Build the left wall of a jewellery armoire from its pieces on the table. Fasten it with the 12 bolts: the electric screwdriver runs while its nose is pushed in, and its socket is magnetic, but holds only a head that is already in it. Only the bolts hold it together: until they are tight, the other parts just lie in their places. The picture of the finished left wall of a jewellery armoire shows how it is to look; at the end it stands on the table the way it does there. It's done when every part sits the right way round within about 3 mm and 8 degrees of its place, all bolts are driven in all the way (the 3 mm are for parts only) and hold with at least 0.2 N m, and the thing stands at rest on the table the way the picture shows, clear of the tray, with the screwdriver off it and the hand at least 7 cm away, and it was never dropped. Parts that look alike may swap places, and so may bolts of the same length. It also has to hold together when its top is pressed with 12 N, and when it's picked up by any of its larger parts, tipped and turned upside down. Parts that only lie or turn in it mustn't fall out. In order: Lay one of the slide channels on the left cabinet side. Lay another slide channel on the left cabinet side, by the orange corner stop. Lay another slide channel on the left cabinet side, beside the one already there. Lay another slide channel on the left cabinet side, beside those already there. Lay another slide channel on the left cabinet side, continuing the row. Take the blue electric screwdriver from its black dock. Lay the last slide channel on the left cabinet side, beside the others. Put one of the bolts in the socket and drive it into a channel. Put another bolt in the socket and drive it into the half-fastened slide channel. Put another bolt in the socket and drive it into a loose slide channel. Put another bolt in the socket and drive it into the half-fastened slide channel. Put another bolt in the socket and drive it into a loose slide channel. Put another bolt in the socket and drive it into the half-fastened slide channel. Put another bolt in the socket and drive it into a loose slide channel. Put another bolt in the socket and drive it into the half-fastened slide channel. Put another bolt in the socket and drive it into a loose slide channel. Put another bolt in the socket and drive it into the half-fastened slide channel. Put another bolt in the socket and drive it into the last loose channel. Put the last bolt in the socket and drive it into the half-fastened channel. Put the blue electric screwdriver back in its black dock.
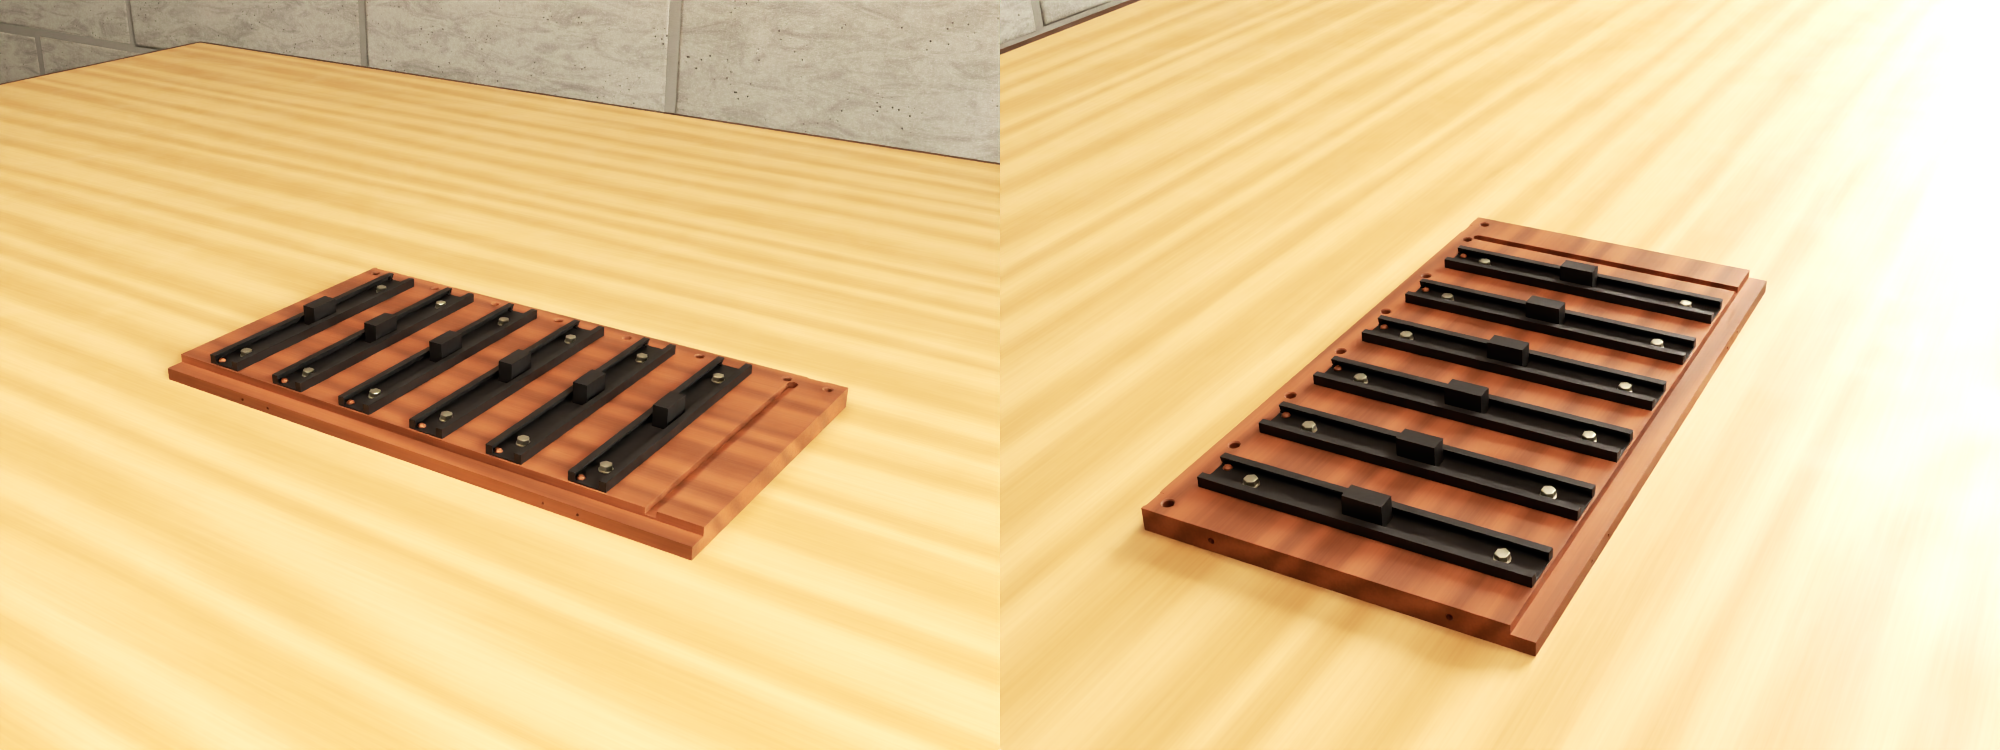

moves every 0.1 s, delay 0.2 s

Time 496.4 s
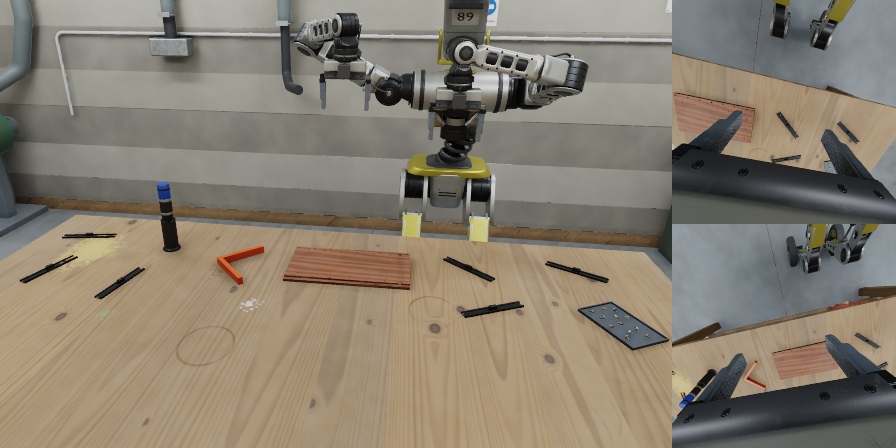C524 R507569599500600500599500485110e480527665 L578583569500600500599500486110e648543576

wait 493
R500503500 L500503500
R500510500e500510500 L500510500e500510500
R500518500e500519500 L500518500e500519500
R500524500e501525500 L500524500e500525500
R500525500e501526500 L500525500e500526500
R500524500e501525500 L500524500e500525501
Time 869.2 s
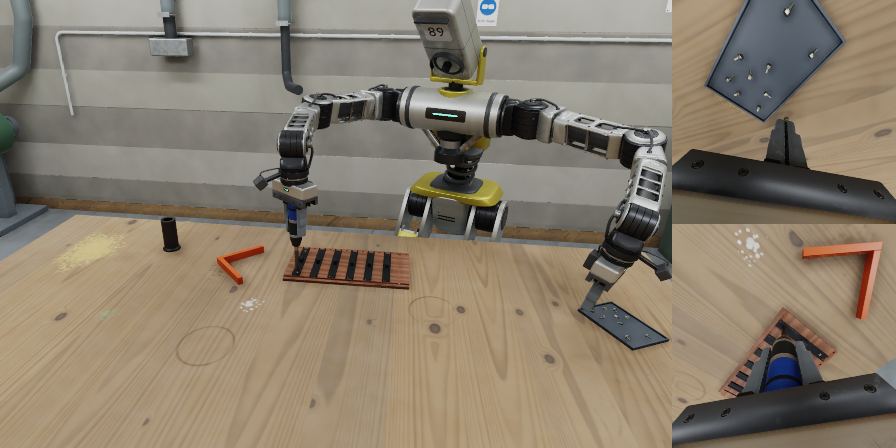C524 R476628520501600500430500572031e487569591 L632650474480597514426495433002e677577527

L450494525497537519500
L450494525496537521500e487504492
L450494525495536522500
L450494525494534523500
L450494526493533525500
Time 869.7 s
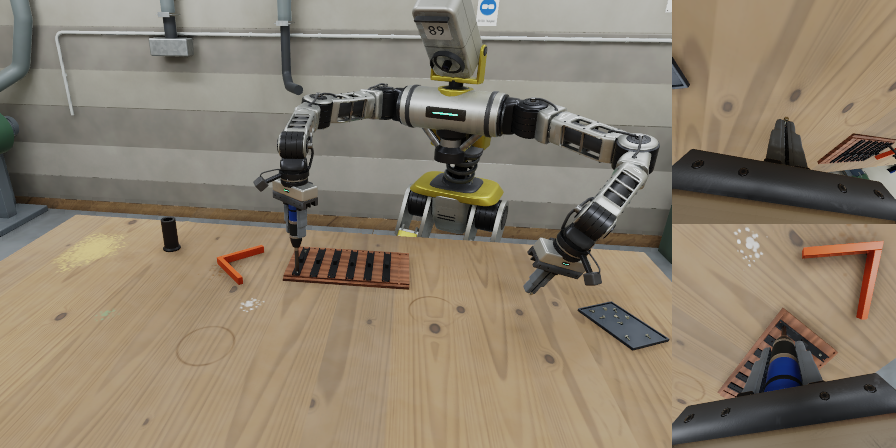C524 R476629520500600500430500572031e487570591 L606647488464588531407464496002e671580523

L450495525492533526500
L450495524490532526500
L450495524489530528500
L451494525489528529500
L451494525488527530500
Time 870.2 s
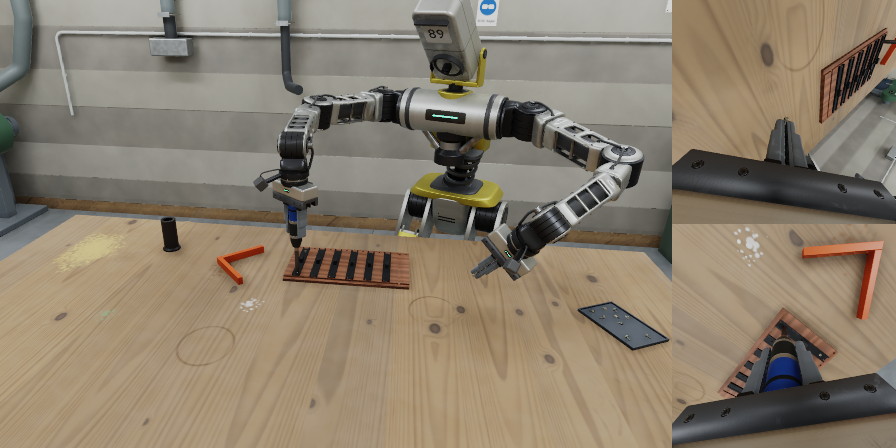C524 R476629520501600500430500572031e487570591 L579644501451574546447433552002e661586519

L451494525487526531500
L451494525486524532500
L451494524485522533500e469519502
L450493523484520533500
L451493523484518534500
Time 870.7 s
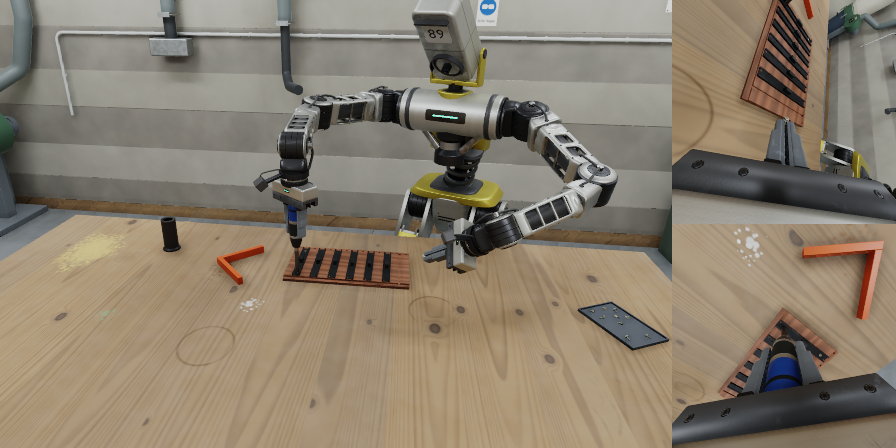C524 R476629520501600500430500572031e487570591 L552640514441556558518439577002e647597517

L455494522485517532500
L460494519487514529500
L471496514490510521500
L482498509493506513500
L492499504497503506500
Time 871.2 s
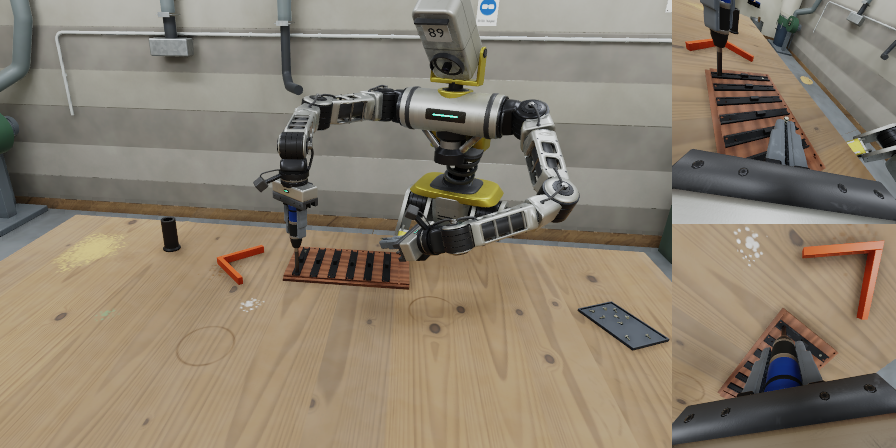C524 R476629520501600500430500572031e487570591 L528637526434536566567487574002e628607521

L497500501499501502500
hold
hold
L500500500
hold
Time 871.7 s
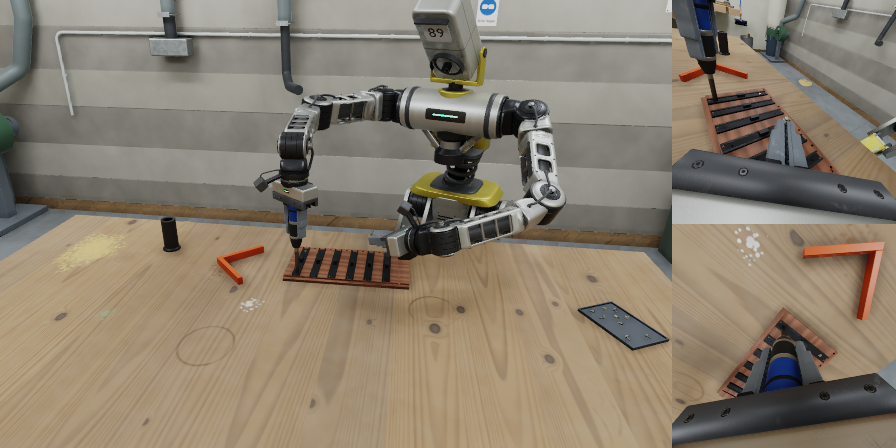C524 R476629520500600500430500571031e487570591 L523636528434532568572500570002e623609523

hold
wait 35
R500503500499500500500
R499502502497500501500
R500501506493500501500
R500502510489500502500
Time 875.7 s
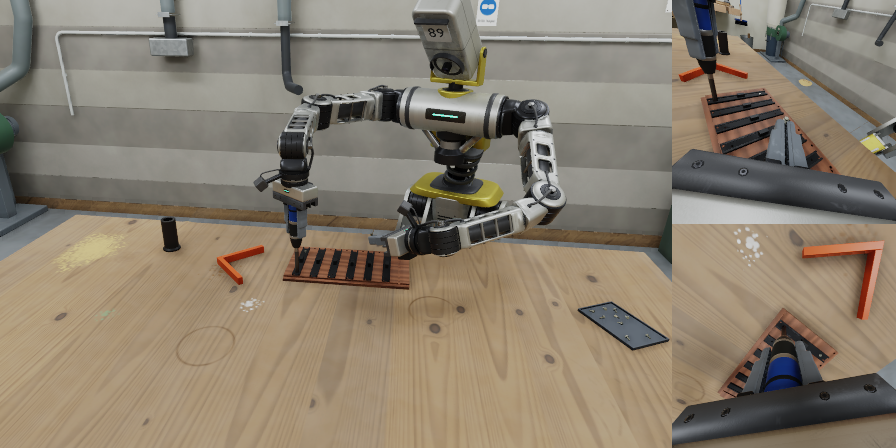C524 R476629520500600499430501572031e486570591 L523636528434532568572500570002e623609523

R500503513485500502500
R501504515483500502500
R501505516482500503500
R501505515482500503500
R501503514484500502500
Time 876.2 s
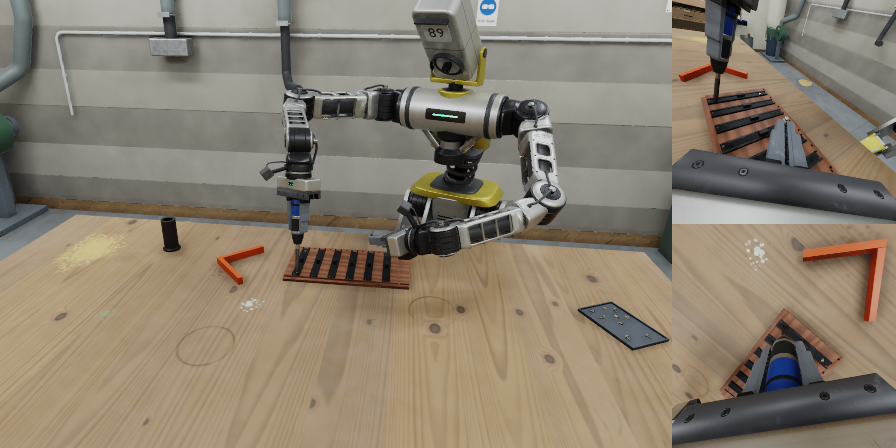C524 R477629526497597475430516569031e473569609 L523636528434532568572500570002e623609523

R501498510488501501500
R502492507493501501500
R506484504
R510478501501499500500e501487498
R519475499506500499500
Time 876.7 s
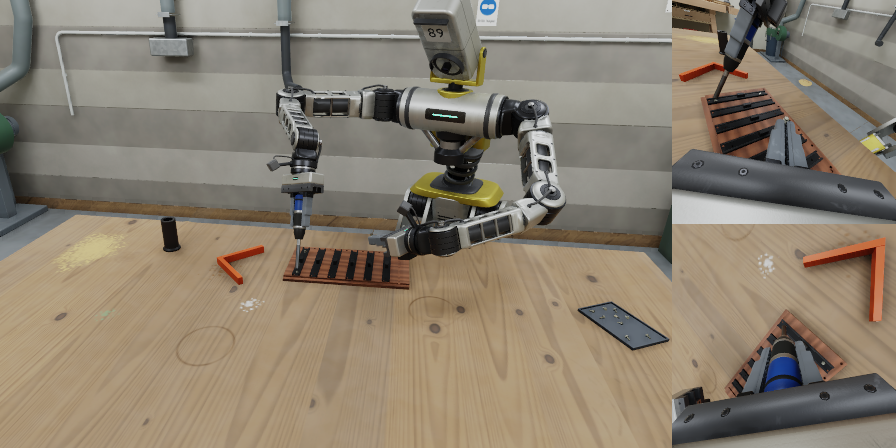C524 R478628532495589455430529565031e466570626 L523636528434532568572500570002e623609523

R531475498509500499500
R540476497511500499500
R543476497513500498500
R545476497514500498500
R545476497513500498500e524480465
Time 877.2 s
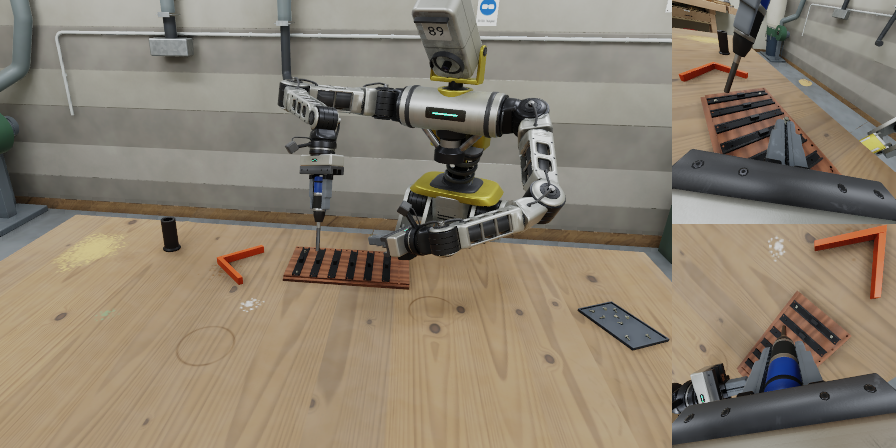C524 R493616531496594467430521568031e469563618 L523636528434532568572500570002e623609523

R545477497513500498500
R544477498513500498500
R539480498512500498500
R532488499509500499500
R521495499506500499500
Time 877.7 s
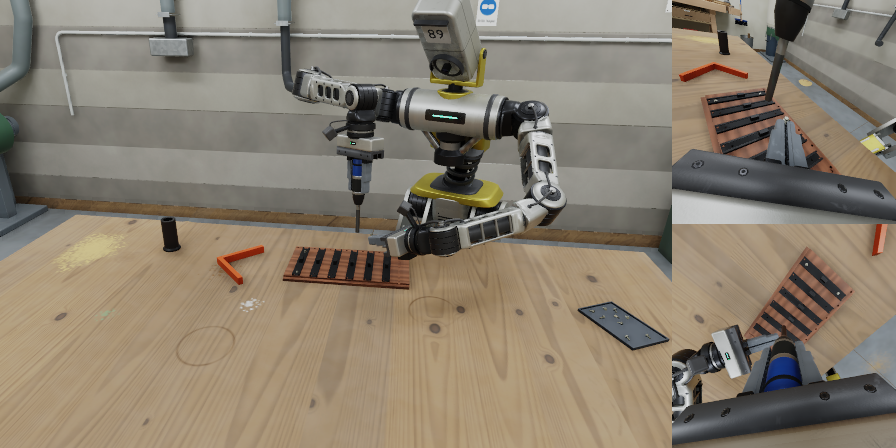C524 R516604530499600492430506571031e482553600 L523636528434532568572500570002e623610522

R511499500
R504501500501500500500
hold
hold
hold
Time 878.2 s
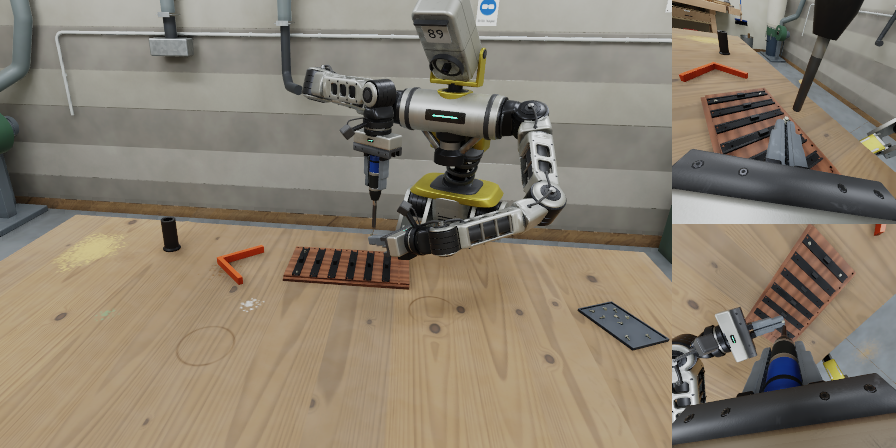C524 R524602530500600500430500572031e489551593 L523636528434532568572500570002e623609522

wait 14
R499500499
R498502499
R497504498
R497506498
R498506498
R498505499
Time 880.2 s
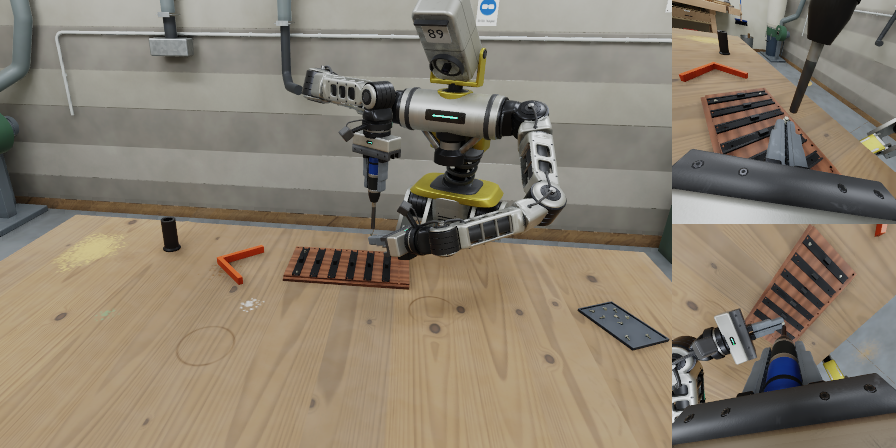C524 R523603529500600500430500572031e489552593 L523636528434532568572500570002e623610522

R499504499 L500499500
R500504500
R500504500
R500504500
R500505500
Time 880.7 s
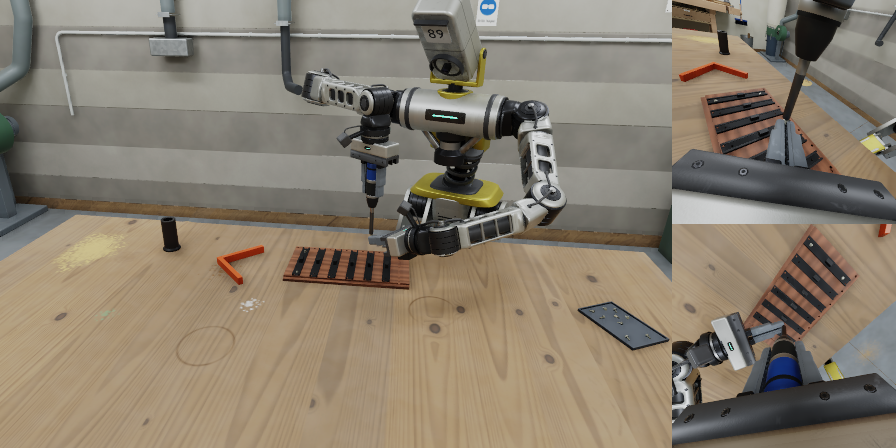C524 R523606528500600500430500572031e489554592 L523636528434532568572500570002e623609522

R500506500
R500506501 L500497500
R500506501 L500497500501500501500
L499497501503500503500
L499497501505500505500
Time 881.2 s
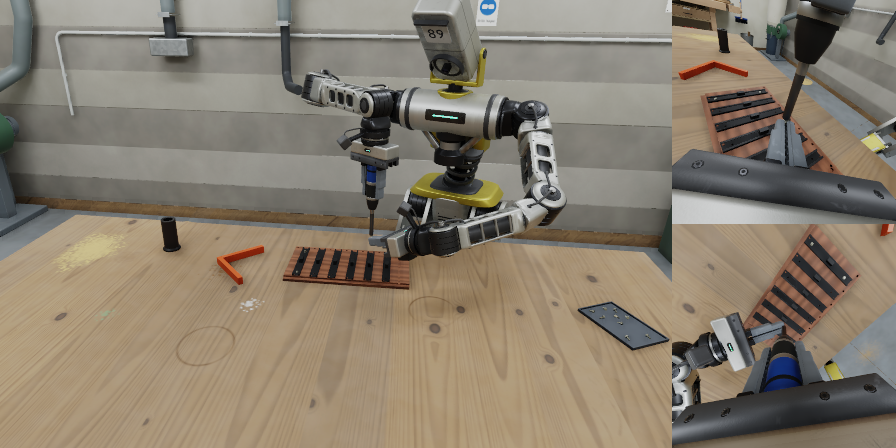C524 R523607528500600500430500572031e489554592 L523637528434533568572500570002e623609522

R499504500 L499497502508500507500
L499497502510500510500
L498497503511500511500
L498497503511500511500
L498497502509500508500
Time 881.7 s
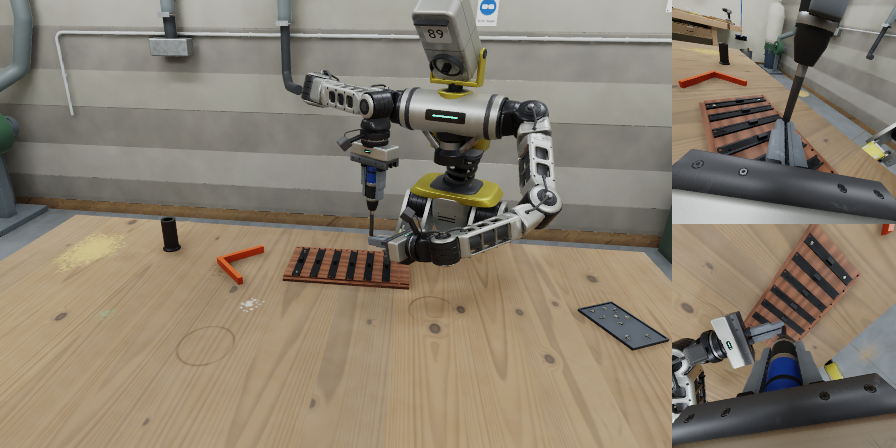C524 R523608529500600500430500572031e489555592 L523636528431520570571500570002e622614525

R500503500 L499498501506500505500
R500501500
R500499500 L500498501501500502500
R500498500
R500498500
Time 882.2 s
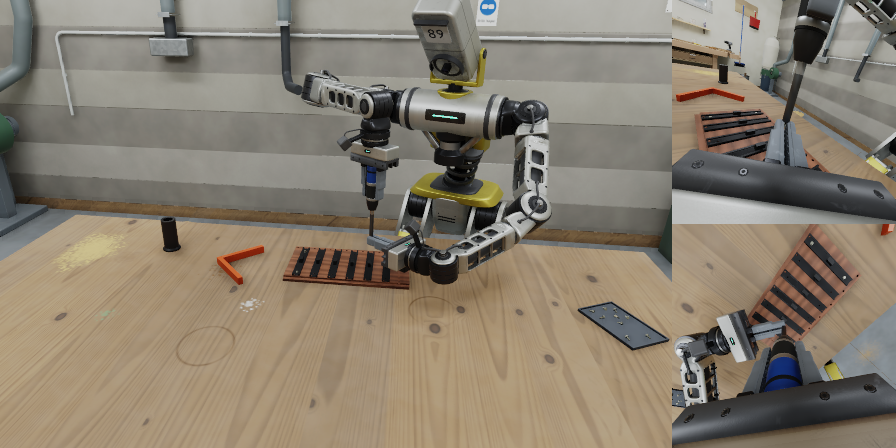C524 R523608529500600500430500572031e489554592 L522636529430503571571500570003e619618529

hold
hold
hold
hold
hold
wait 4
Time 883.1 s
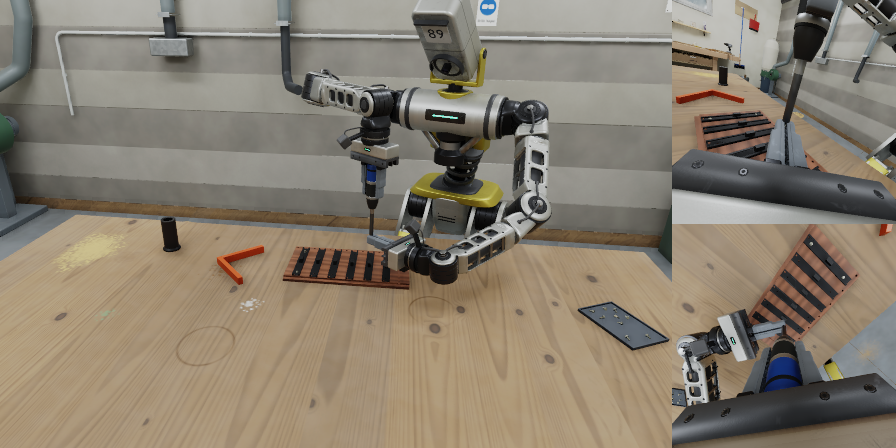C524 R523607529500600500430500572031e489554592 L522636529430502571571500570002e619618529

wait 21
L500500500500500500514
L500500500500500500507
hold
hold
hold
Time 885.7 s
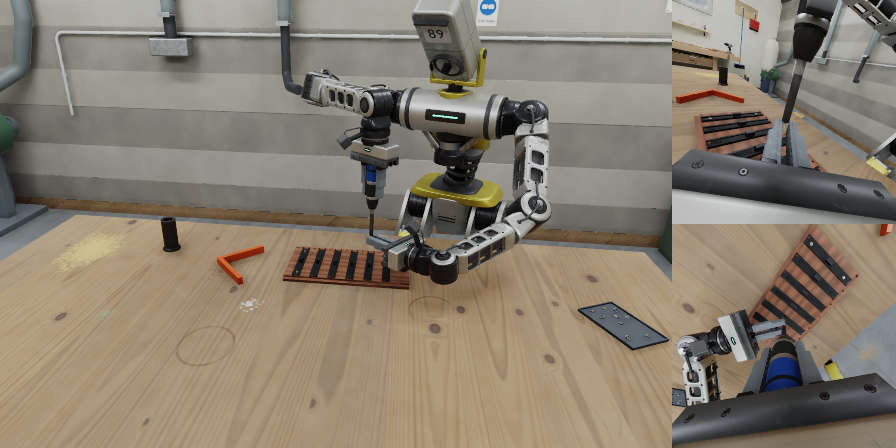C524 R523607529500600500430500572031e489554592 L522636529430502571571500570008e619618529

L502500498
R500498500 L505501496
R497498502 L511501491501500497500
R494499504 L517501486503499494500
R485503509 L524502483506498486500
R475508514 L529504482511497477500
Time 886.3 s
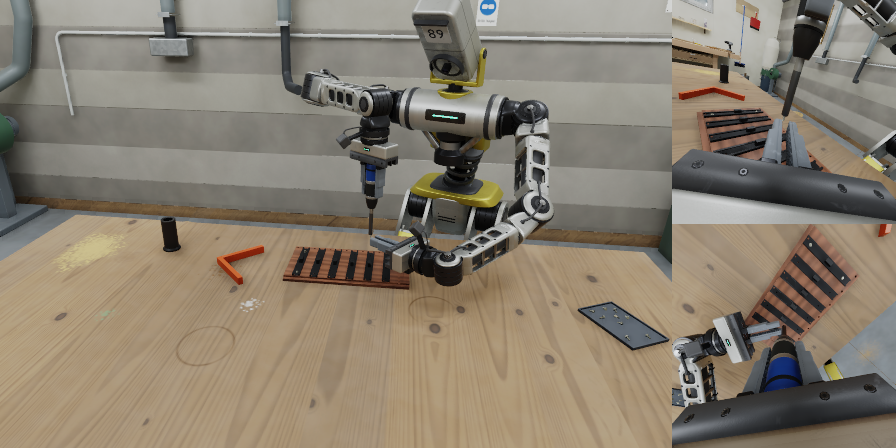C524 R522607529500600500430500572031e488554593 L525636526430503571571497570008e620618528

R467513519 L534505482514495469500e535482486
R462516522 L537505483516493464500
R460518524501500499500 L538506483518491462500
R461518523 L538507484518489462500
R466518520 L539507483517487462500
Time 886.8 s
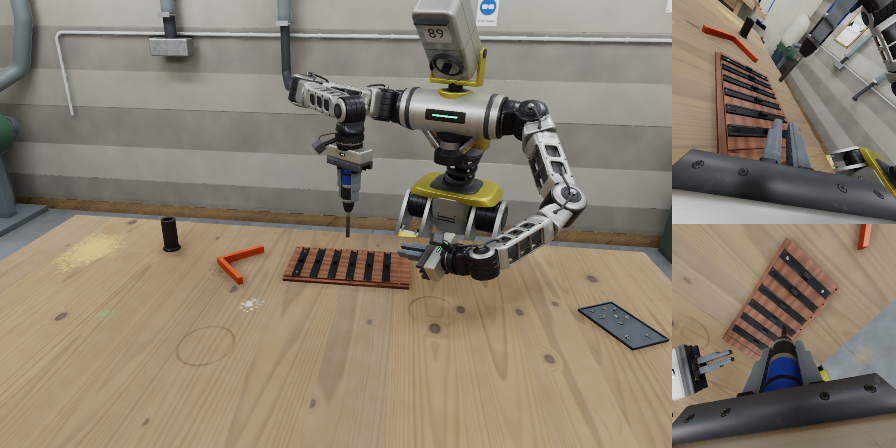C524 R506613538500600500430500572031e479557603 L542638517430522567550449570008e636611522

R472516516 L539506483517485463500
R482514511 L538505482517482464500
R490511506 L538505482516481464500
R497508502 L539506482515479465500
R500505500 L539506482514476466500
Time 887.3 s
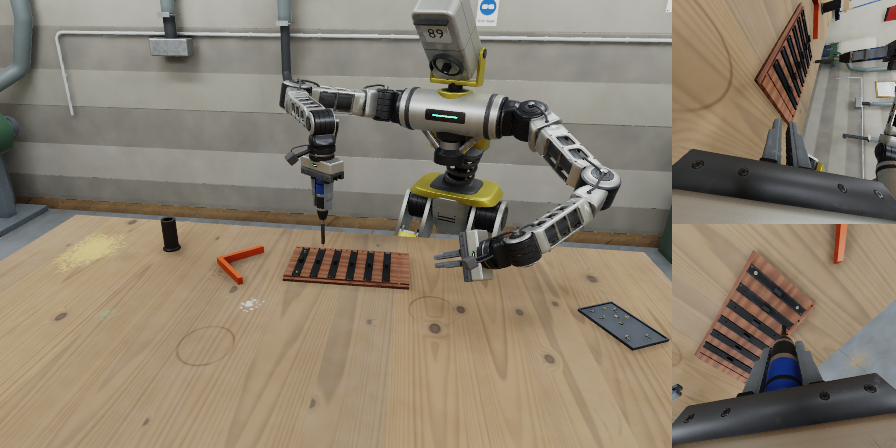C524 R491622546501600500430501572031e471563615 L563642508435548559484415551008e652598519

R500502500 L539506482513474467500
L539505482513473468500
R500499500 L539505482512471470500
L539505482510469471500e517481505
L539505482509468472500
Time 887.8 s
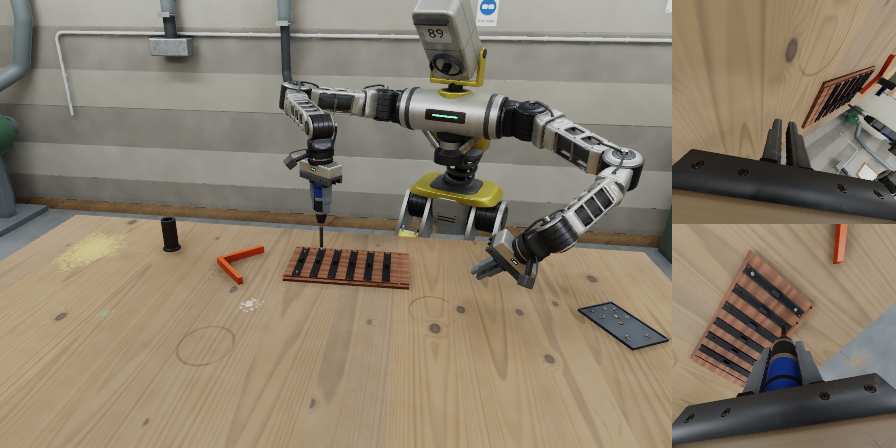C524 R491624546501600500430500572031e470564615 L584645499447570547423437507008e663588520

L540505482508467474500
L540506482507465475500
L540504482506464476500
L540504481504463478500
L540504481503462479500
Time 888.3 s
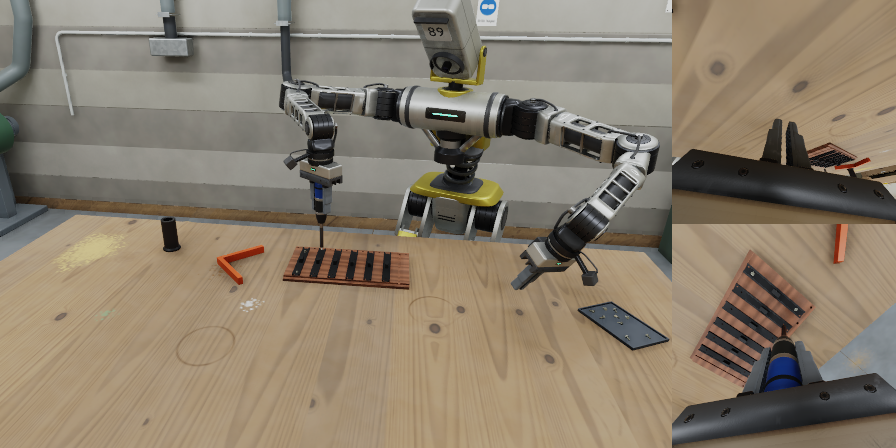C524 R491624546501600500430500572031e470563615 L605647489461587530417481448008e672580524

L537504483501464482500
L532503485500468486500
L528502487499471488500
L527502488499473490500
L526502488498474491500
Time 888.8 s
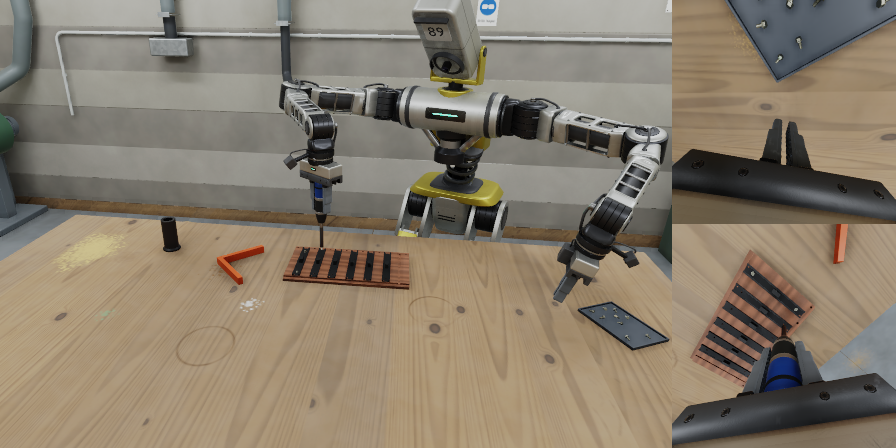C524 R491624546501600500430500572031e470563615 L624649481477596514463504407008e679576528

L525503488497474491500
L525504488497474491500
L526506488497475492500
L520507491498480494500
L511506496499489496500
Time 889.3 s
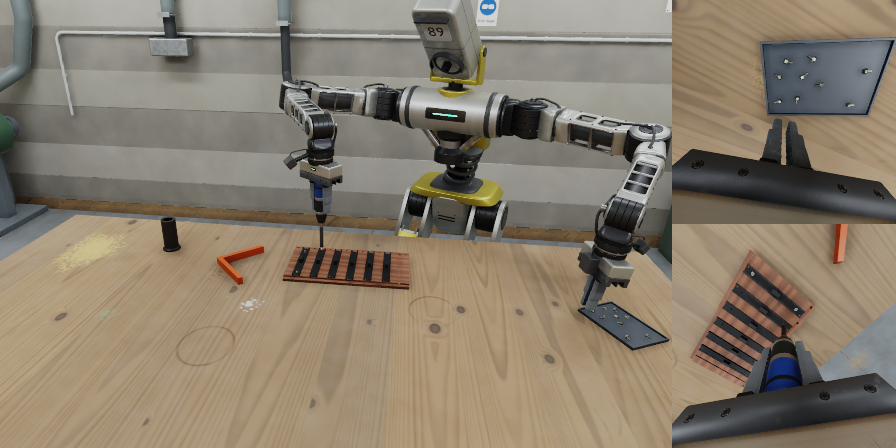C524 R491624546501600500430500572031e470563615 L638651474490600501512503401008e682576531

L504504499499496498500
hold
hold
L500500500500500500500
hold
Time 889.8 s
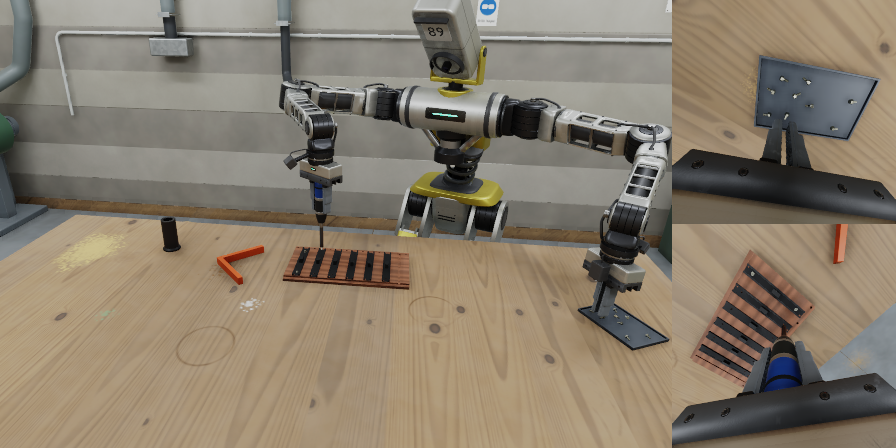C524 R491624546501600500430500572031e470563615 L643653473495600498527500404008e683576531

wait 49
R500500500 L500502499
R499502499 L500504499500501500500
R499503499 L500506500
R500503500 L500507500
R500503500 L501506500
R500503500 L501505500
R500502499 L500503500
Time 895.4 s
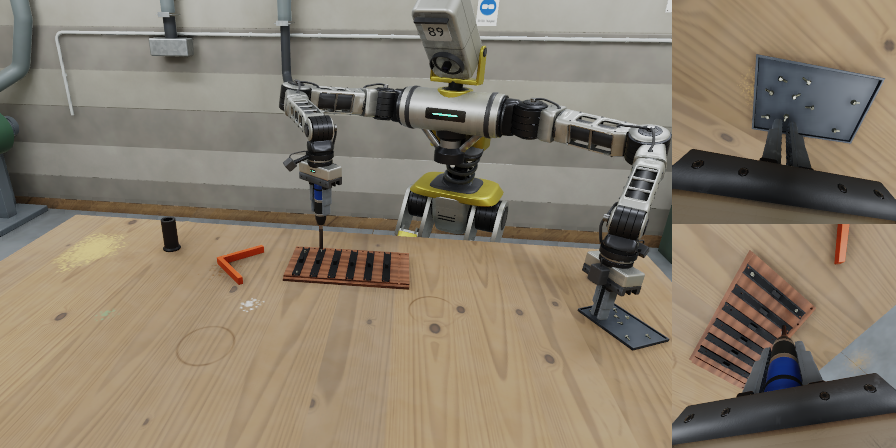C524 R491626546501600500430500572031e470564615 L643655472495600498526500403008e682577530

R501501499 L500502500
R501500500 L500501500
R501500501 L500501500500500500497
R500499502
R499499501 L500501500500500500497
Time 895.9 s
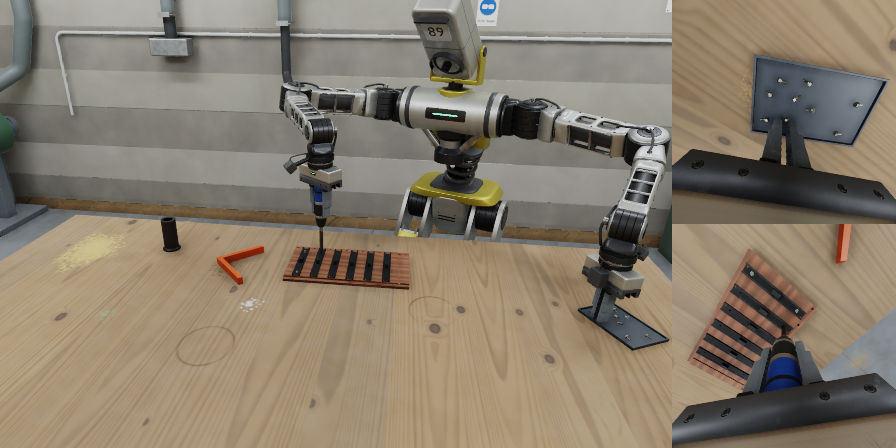C524 R491627546501600501430500572031e471564614 L643657472495600498526500403008e682577530

R498499500
R498499498
R500499498
R502499498500500501500
R502499501
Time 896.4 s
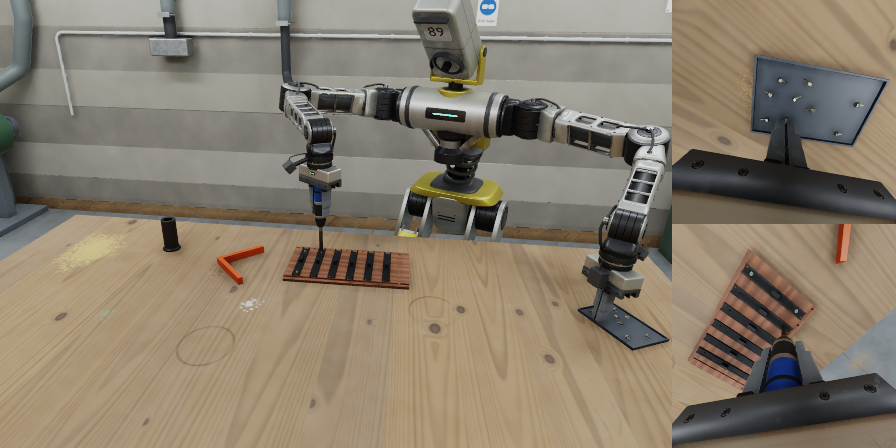C524 R490627546502600500430501572031e470565615 L643657472495600498526500403001e682577530

R501499502
R499499502
R498499500
R498500498
R499500497
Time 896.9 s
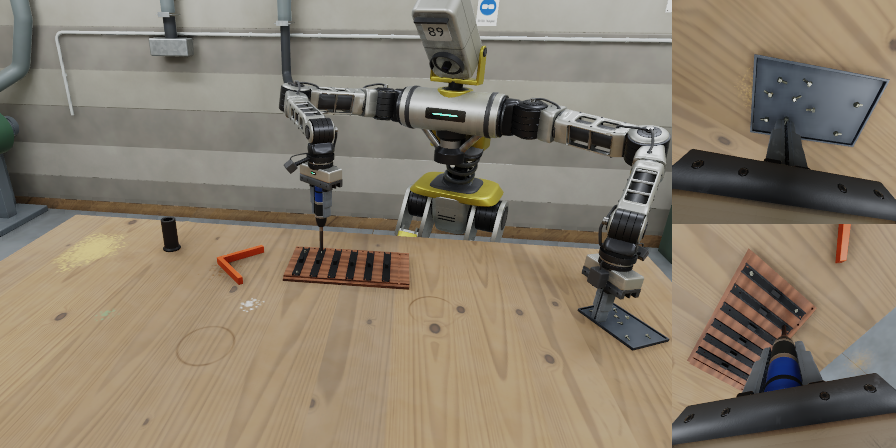C524 R491627546501600500430501572031e470565615 L643657472495600498526500403002e682577530

R501500499
R501501501
hold
hold
hold
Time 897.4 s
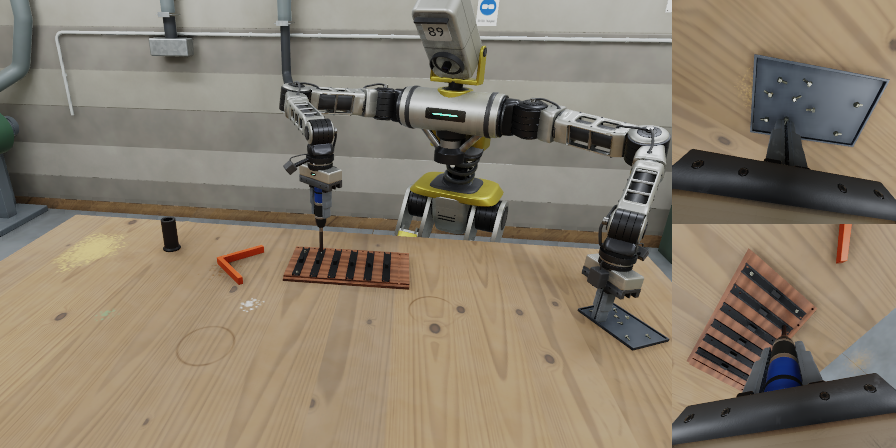C524 R491627546501600500430500572031e470565615 L643657472495600498526500403002e682577530

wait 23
L500500500
L500497500500501500500
R500500500 L498493501500503501500
R500501500 L491488504501508502500
R500502500 L483486508502515504500
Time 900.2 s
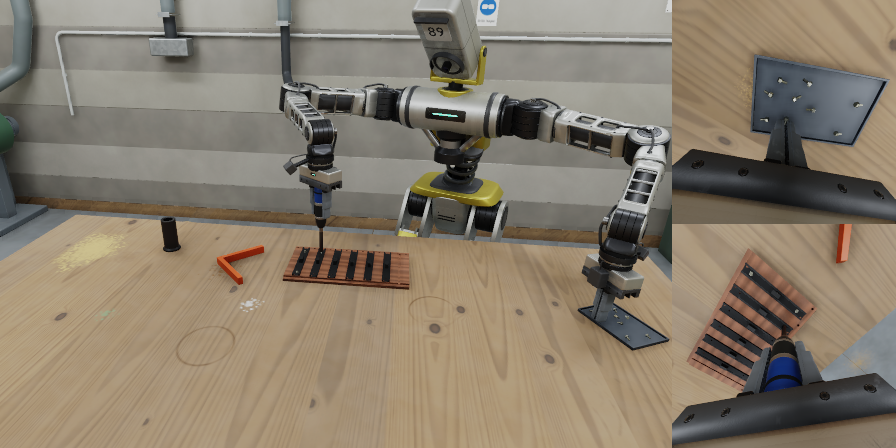C524 R491628546501600500430500572031e470565615 L643656472495600499525500403002e682577530

R500503500 L473488513502526507500e497495497
R500505500 L466492517503535509500
R500506500 L460494519503540510500
R499507500 L458496520502541512500
R499507500 L457495520500541514500
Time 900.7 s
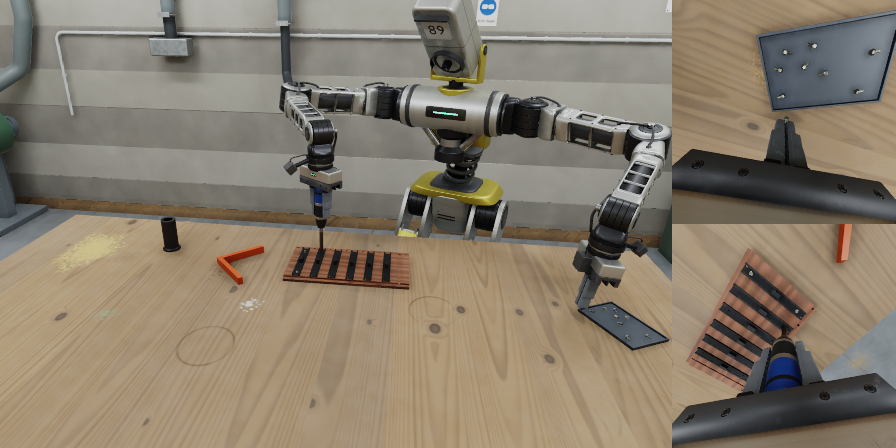C524 R491628546501600500430500572031e470564615 L632650478486599505489503401002e681575530

L457495520499541515500
R499506500 L457495520498540516500e486502490
Re500503501 L458495520497539518500
R499506500 L459494520496539519500
L458495520495539520500
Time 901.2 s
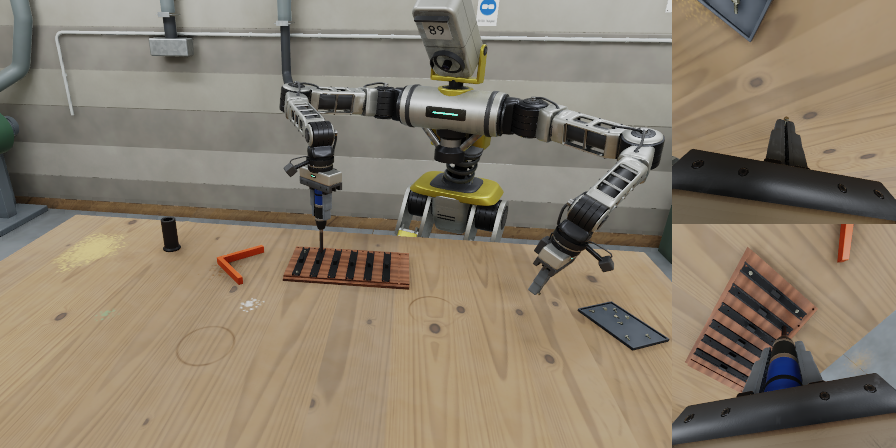C524 R491629546501600501430500572031e470565614 L609648488472594521424492436002e674577525

L458496520494537522500
L458496519493536523500
L458495519491535524500
L457495519490534526500
L458495519489533527500
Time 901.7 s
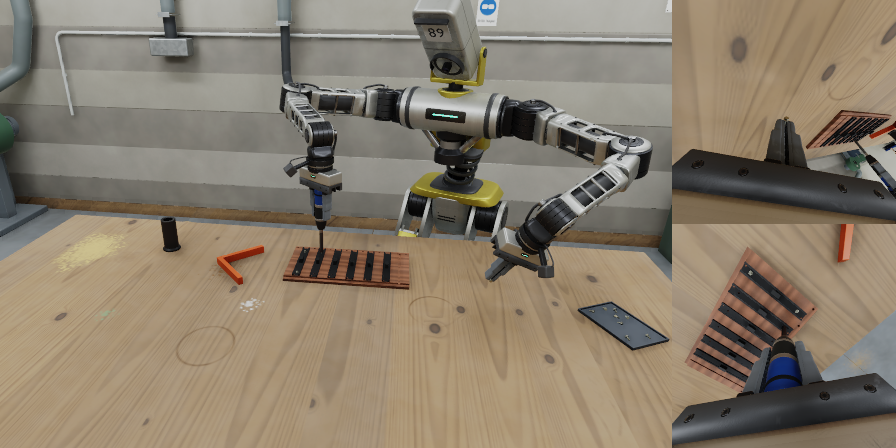C524 R491629546501600501430500572031e471565614 L587645499458583537411455500002e666581520

L459495519488532528500
L458495520487530529500
L458495520486529530500
L459495519485527531500
L459494519485526531500e475517499
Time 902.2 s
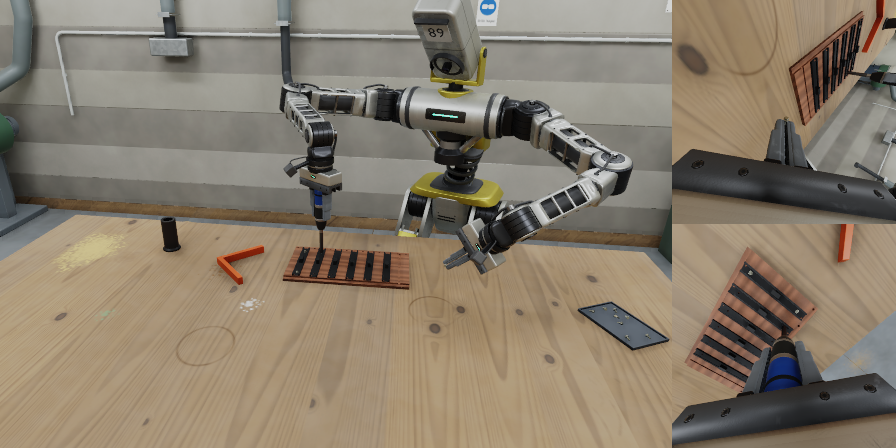C524 R491629546501600501430500572031e471565614 L564643509447568550459428555002e654590518

L459494519484524532500
L461493518484522532500
L469495515487517526500
L476496511490512520500
L479497509491509518500
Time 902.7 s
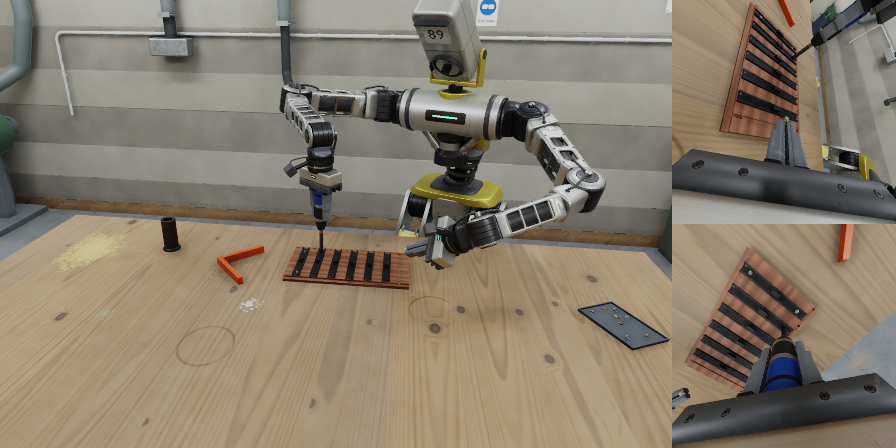C524 R491629546501600501430500572031e471566614 L543639519438551560530445578002e641600518

L478497510491509519500
L473496513489512523500
L471495514487513525500
L477497511490510519500
L486498506494505512500
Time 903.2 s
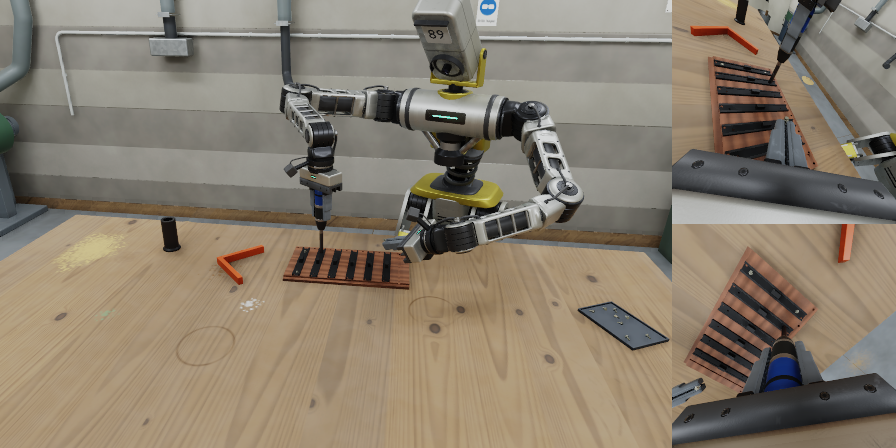C524 R491629546501600501429500571031e471566614 L530637525434538565562478575002e630607520

L494499502497502506500
hold
hold
hold
hold
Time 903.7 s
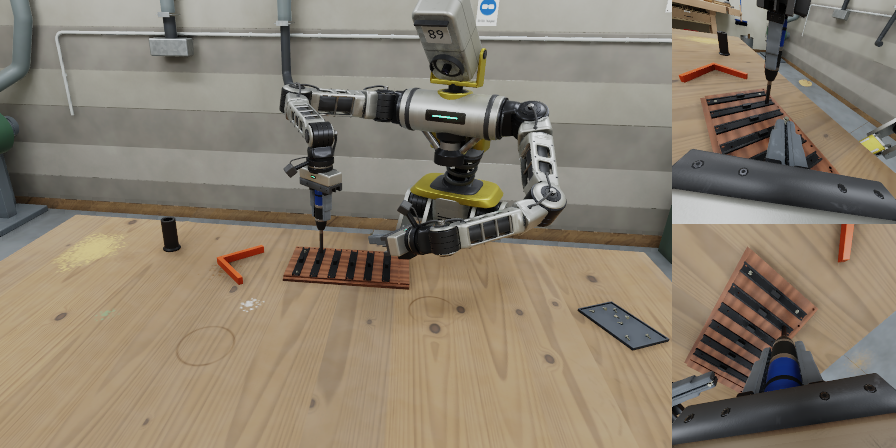C524 R491629546501600501430500572031e471566614 L523636528434532568571500570002e624610523

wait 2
R499504500
R500503500500500501500
R501501497503500502500
R501501493507500503500
R502502489512500504500
R504503485516500505500
R505504484518500506500
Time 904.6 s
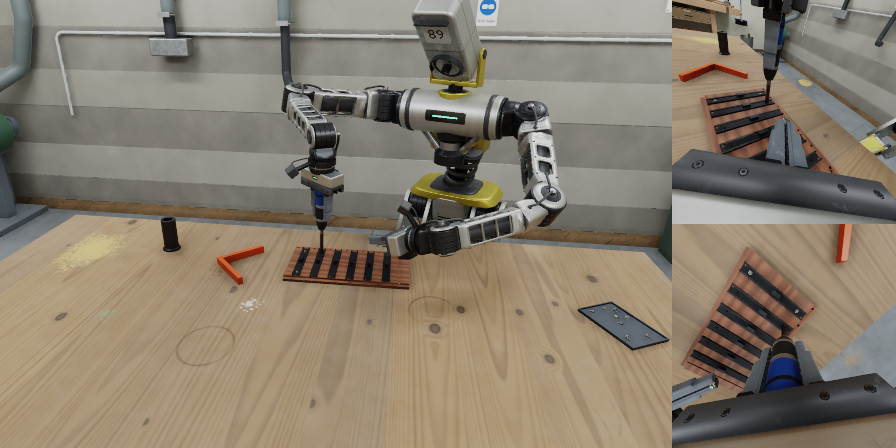C524 R491629544499600508430493571031e473565610 L523636528434532568571500570002e624610523

R505505483518500507500
R505504485516500506500
R504502488513499505500
R503494492508499503500
R503486495504500502500
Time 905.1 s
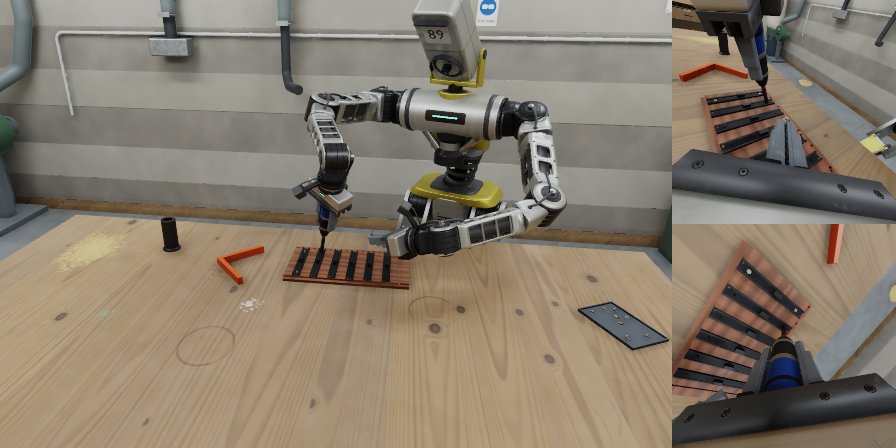C524 R494630536489591539433464565031e491568587 L523636528434532568571500570002e624610523

R508477497498500500500
R516471497494500498500
R526467496488500496500
R535466494484500495500
R540465494482500494500e486474517
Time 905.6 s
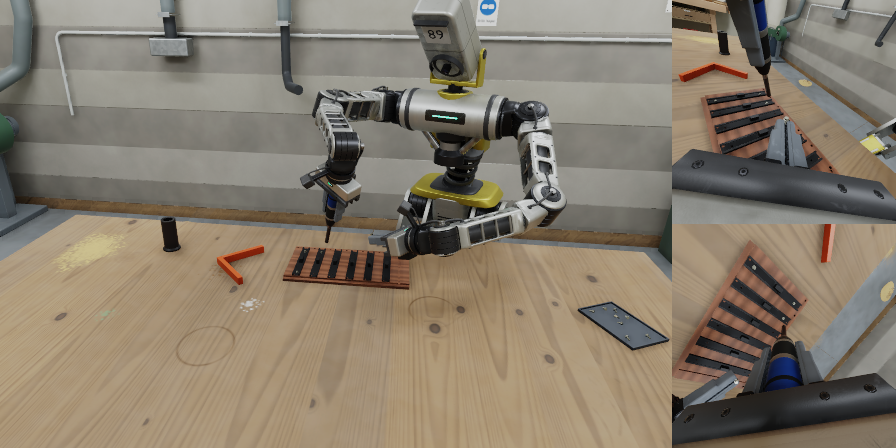C524 R499620533488592538432465565031e497565583 L523636528434532568571500570002e624610523

R542466493481500494500
R538471494483500494500
R532479495486500495500
R521488496491501497500
R511496498495500498500
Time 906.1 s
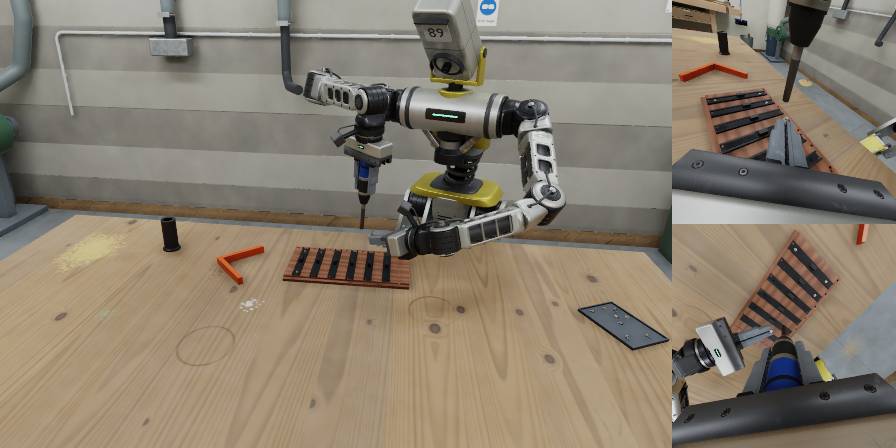C524 R519604530498600507430494571031e490553591 L523636528434532568571500570002e623610523

R504500499498500499500
hold
hold
hold
hold
hold
